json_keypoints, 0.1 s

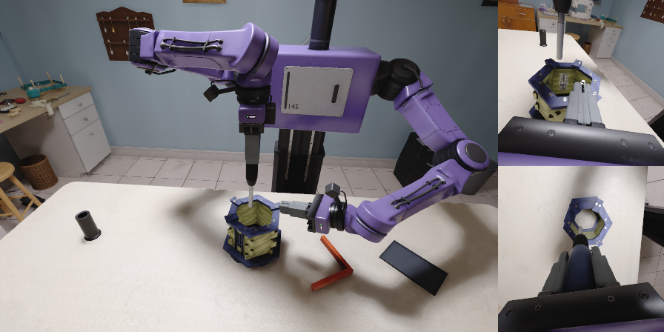R 427 -152 344, 0 2 -100, -100 -7 0, 34. L 409 -63 172, -33 -91 -24, -94 34 0, 2. Base. Camera 888 -95 620, -82 -12 -56, -15 99 1
{"right": {"points": [427.6, -154.5, 463.7, 454.1, -150.1, 343.7, 400.2, -153.9, 343.8]}, "left": {"points": [448.0, 46.1, 200.9, 398.3, -59.7, 171.5, 419.1, -67.1, 171.5]}, "base": [0.0, 0.0, 0.000]}

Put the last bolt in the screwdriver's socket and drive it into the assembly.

{"right": {"points": [418.3, -94.4, 464.0, 440.3, -89.9, 344.0, 395.8, -93.0, 344.0]}, "left": {"points": [465.1, 80.8, 189.0, 400.7, -18.2, 164.8, 421.5, -29.0, 164.8]}}
